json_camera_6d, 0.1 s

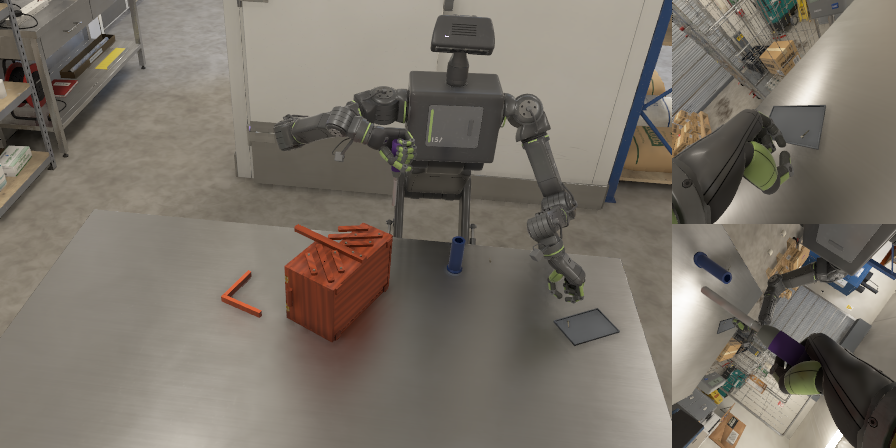R 198 -148 1736, 58 66 -47, 75 -21 63, 0, tips 35 61 104, 19 35 71, 5 34 71, -9 31 66, -22 37 54. L 629 211 1866, -5 85 53, -87 -30 40, 0, tips 17 -36 107, 19 -58 108, 6 -44 74, -10 -40 66, -21 -39 60. Base. Camera 2090, 1 -80 -60
{"right": {"position": [0.198, -0.148, 1.736], "rotation": [-0.317, 0.718, 0.620, 0.751, -0.209, 0.627], "gripper": 0.000, "thumb": [0.035, 0.061, 0.104], "index": [0.019, 0.035, 0.071], "middle": [0.005, 0.034, 0.071], "ring": [-0.009, 0.031, 0.066], "little": [-0.022, 0.037, 0.054]}, "left": {"position": [0.629, 0.211, 1.866], "rotation": [-0.496, 0.438, -0.750, -0.867, -0.297, 0.400], "gripper": 0.000, "thumb": [0.017, -0.036, 0.107], "index": [0.019, -0.058, 0.108], "middle": [0.006, -0.044, 0.074], "ring": [-0.010, -0.040, 0.066], "little": [-0.021, -0.039, 0.060]}, "base": [0.000, 0.000, 0.000]}

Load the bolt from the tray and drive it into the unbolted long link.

{"right": {"position": [0.198, -0.148, 1.736], "rotation": [-0.320, 0.715, 0.621, 0.750, -0.210, 0.627], "gripper": 0.000, "thumb": [0.034, 0.063, 0.103], "index": [0.021, 0.046, 0.056], "middle": [0.005, 0.042, 0.058], "ring": [-0.010, 0.042, 0.050], "little": [-0.021, 0.038, 0.054]}, "left": {"position": [0.643, 0.227, 1.856], "rotation": [-0.264, 0.493, -0.829, -0.964, -0.160, 0.212], "gripper": 0.000, "thumb": [0.017, -0.036, 0.106], "index": [0.019, -0.057, 0.108], "middle": [0.006, -0.043, 0.074], "ring": [-0.010, -0.040, 0.066], "little": [-0.021, -0.040, 0.060]}, "base": [0.000, 0.000, 0.000]}
